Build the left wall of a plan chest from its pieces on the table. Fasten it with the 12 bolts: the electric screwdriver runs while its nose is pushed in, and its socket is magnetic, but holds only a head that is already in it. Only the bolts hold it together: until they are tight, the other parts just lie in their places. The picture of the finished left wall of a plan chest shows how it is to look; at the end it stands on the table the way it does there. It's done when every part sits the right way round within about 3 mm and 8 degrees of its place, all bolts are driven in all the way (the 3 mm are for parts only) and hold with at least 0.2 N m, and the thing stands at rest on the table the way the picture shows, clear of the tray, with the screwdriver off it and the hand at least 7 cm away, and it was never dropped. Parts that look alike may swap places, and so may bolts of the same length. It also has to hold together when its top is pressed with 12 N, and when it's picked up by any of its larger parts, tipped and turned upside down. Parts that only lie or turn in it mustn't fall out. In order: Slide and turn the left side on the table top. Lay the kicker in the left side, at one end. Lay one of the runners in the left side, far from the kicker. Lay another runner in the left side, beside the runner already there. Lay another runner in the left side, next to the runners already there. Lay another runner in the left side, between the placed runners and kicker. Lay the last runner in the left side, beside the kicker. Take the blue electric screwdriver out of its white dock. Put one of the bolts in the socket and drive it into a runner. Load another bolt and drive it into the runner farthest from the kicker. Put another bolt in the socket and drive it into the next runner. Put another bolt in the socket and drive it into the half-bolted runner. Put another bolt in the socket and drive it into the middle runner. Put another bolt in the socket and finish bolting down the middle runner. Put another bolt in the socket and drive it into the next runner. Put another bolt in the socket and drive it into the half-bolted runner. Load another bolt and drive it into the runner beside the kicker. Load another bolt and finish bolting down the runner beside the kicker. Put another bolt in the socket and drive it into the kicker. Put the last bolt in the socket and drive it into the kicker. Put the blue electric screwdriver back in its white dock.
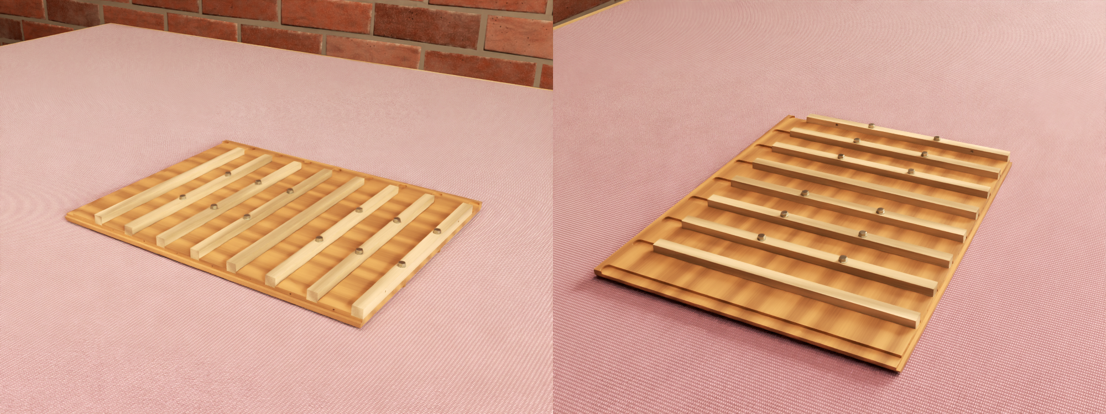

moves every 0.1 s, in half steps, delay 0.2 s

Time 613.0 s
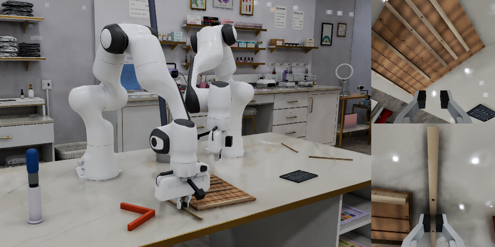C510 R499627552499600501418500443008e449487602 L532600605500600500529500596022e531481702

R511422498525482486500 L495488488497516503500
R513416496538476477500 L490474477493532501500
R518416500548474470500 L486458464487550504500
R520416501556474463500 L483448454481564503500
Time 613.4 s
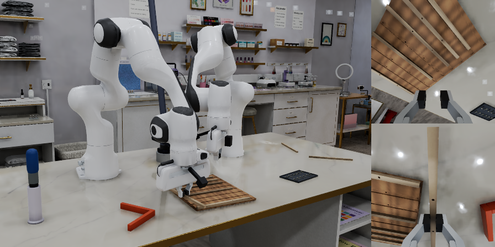C510 R500617552502600507421506439008e441481604 L532599604499600499533501594022e532481701

R518414500562476455500 L482444449476570503500
R517414498564478451500 L477444448470570503500
R516418497562482452500 L479446449466568501500
R514426498558484454500 L479448449463566498500
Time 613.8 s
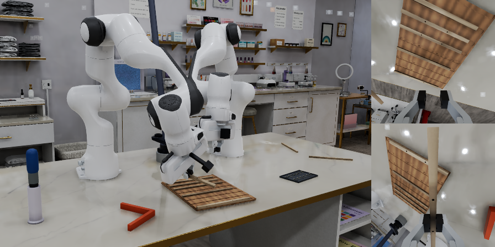C510 R504597552523585547443551435008e431480600 L528589595494599488571512569022e537479702

R509434495553488455500 L479446449461566495500
R506450495543492464500 L480444448458562492500
R504466496531496475500 L480446451455560489500e510500496
R504482499518498487500 L480448454455554489500
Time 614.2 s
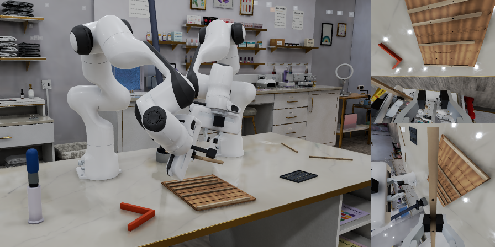C510 R507581552539550577473586458008e426487589 L524578584484594468595523522022e542477702

R501494499507498493500 L480452456457548488500
L484458461460540488500
L483466469462534488500
L490474477472524490500
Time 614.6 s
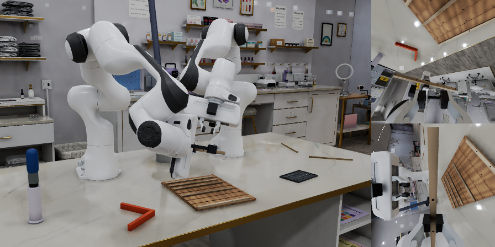C510 R508576551542534584485594470008e424492584 L519566574474582449596515476022e545477701

L495484486482514492500
L498494491492506497500
L499500499497502500500
hold
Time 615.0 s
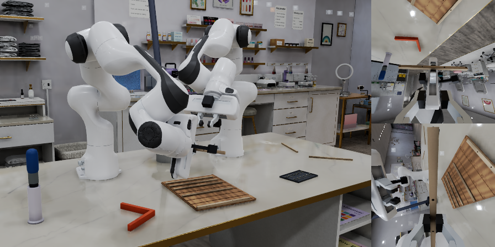C510 R508576551542533585485594470008e424492584 L517560569469572438590500456022e548478698

L500498500
hold
hold
hold
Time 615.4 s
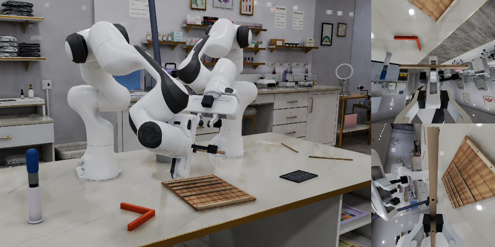C510 R508576551542533585485594470008e424492584 L517560569469571437589500455022e548479698

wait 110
R501504504494500500500 L504502504501500501530
R504514513484498501500 L516508515504498502500
R507528529466492501500 L535514530508492503500
R512542546446486500500 L557522548514486506500
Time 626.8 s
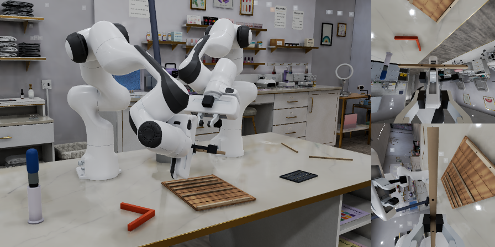C510 R508577552542535584485594468008e424492584 L518561569468572438589501455023e548478698

R514554557433482501500 L570524561518484508500
R513560563428476503500 L578528567521482508500
R513562563429472505500 L581530570522482507500
R513560563433470506500 L581530570521480505500
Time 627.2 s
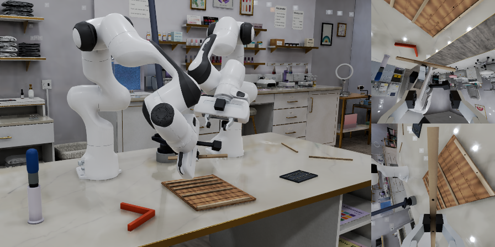C510 R510585560535560572490579439008e427483595 L528564578471575441593507463052e551475704

R512560564437468508500 L584528570521480505500
R512558564440466508500 L584528573521480505500
R515556567444462510500 L588528574521478505500
R516556569451458511500 L586528576519478507500
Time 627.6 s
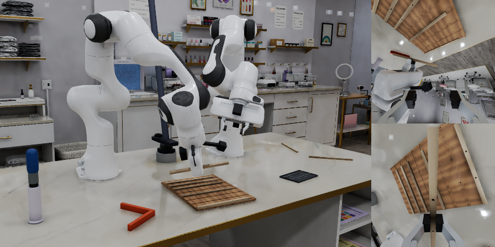C510 R513600575518591538506538408008e432476608 L547571594475583450597517480052e556470712

R519556572458458510500 L585528574519480507500
R517560568465462509500 L585528574520478504500
R515560556474468507500 L584528573520478504500
R511554533487480504500 L582526571518478502500
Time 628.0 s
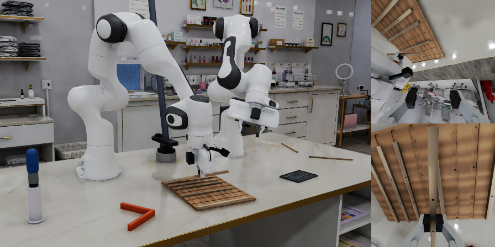C510 R516612588504600509532507406008e441476614 L565577610478588457597523498052e560467721

R506542516496490501500 L584526570517478504500
R503530503 L582526571517478504500
R500518500 L582526571515476502500
L580526571517476501500
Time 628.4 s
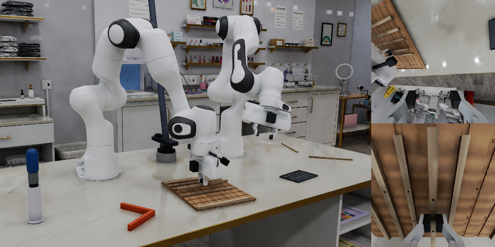C510 R518621594500600500544500410008e450481614 L580582623482592464596525515052e564466727

L581526570517476501500
L582526571515476502500
L584526570514476501500
L585526568514476501500
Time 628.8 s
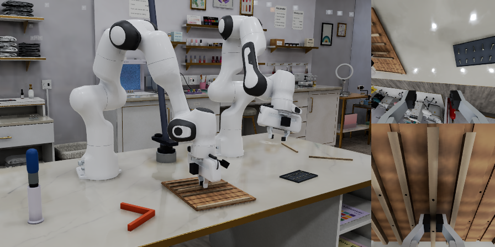C510 R518624594500600500544500410008e452483613 L599588639486595473590523536052e566465731

L585526568514476501500
L585528571513476499500
L582528571511476498500
L580526571511476498500
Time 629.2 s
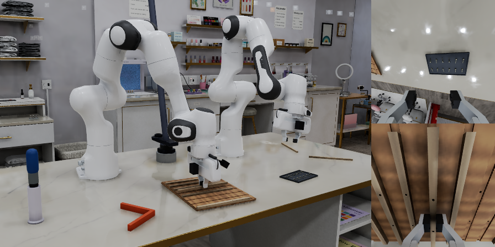C510 R518623594500600500544500410008e452483613 L617593654489597480582520554052e570466732

L580526571510474499500
L580528571510474499500
L580532571511474498500
L582528571511476498500
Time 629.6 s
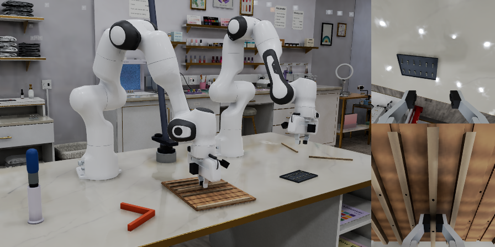C510 R518623594500600500544500410008e452483613 L634599669493599486571515569052e574467729

L584524570509476498500
L582522571509476498500e532518466
L582520571509474498500
L583516568509474498500
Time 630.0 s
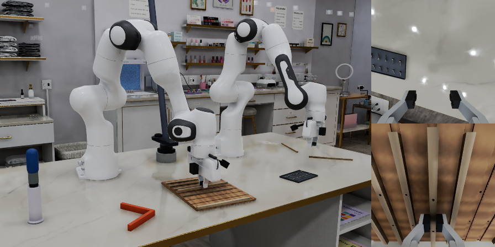C510 R518623594500600500544500410008e452483613 L651604684495600492558509581052e581469724

L583516568507474496500
L581520570507476496500
L581526570506476497500
L579532564504478496500
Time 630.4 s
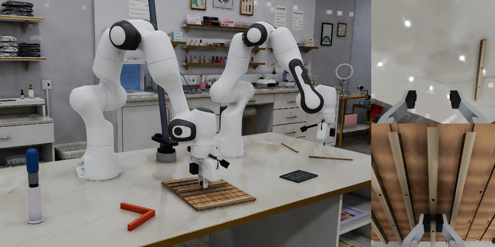C510 R518623594500600500544500410008e452483613 L668608699498600497542504591052e589474717

L566530553503480497500
L546524539501486499500
L527514521501492499500
L509506508
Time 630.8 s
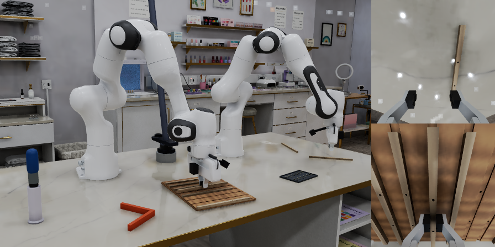C510 R518623594500600500544500410008e452483613 L682613710499600500529501596052e600481712

L503500500
hold
hold
hold
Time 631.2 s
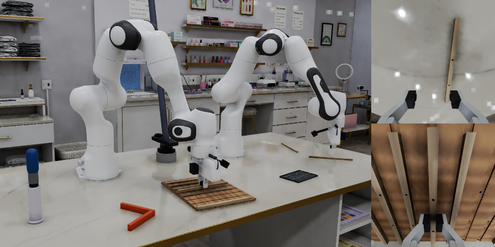C510 R518623594500600500544500410008e452483613 L685615713499600500525500597052e603483711

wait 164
R500502500497500500500 L500502503500500500472
R500502500495500497500 L502510514
R500504500490500495500 L505520530
R500506500485500495500 L510528544
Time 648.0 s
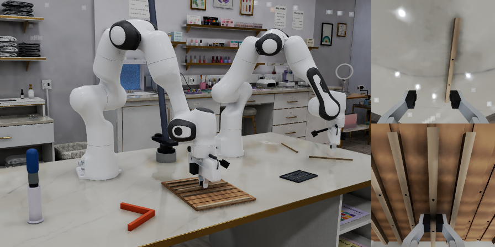C510 R518624594500600499544499410008e452483614 L685615713500600500525500597052e603483711

R500508500482500495500 L510534547
R500506500485500495500 L505536533
R500504500490500495500 L502532514
R500504500495500497500 L501524501
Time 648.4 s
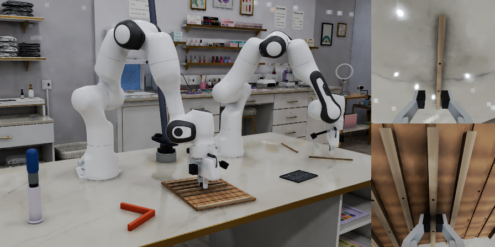C510 R518625594504599490544489411008e456483619 L687621721499600500525500597024e608487712

R500504500 L501520501
L500516497
R500504500 L500512500
L500508500
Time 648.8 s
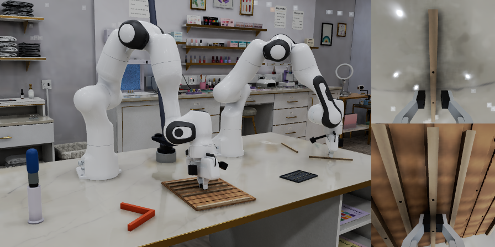C510 R518625594506599485543483411008e458483622 L687626723499600500525500597024e612490712

R499504501 L501506501500500500476
L500504500
R498504504501500501500
R498504504503500503500
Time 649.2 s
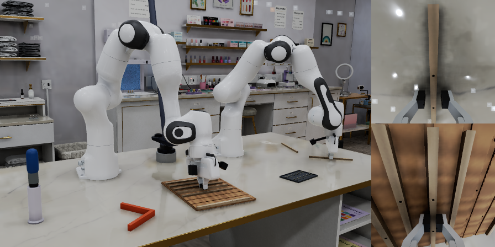C510 R518625594506599484543483411008e458483622 L688628723499600500525500597024e613491711

R497506503505500503500
R497504500508500503500
R499504499511500506500
R499504499514500506500
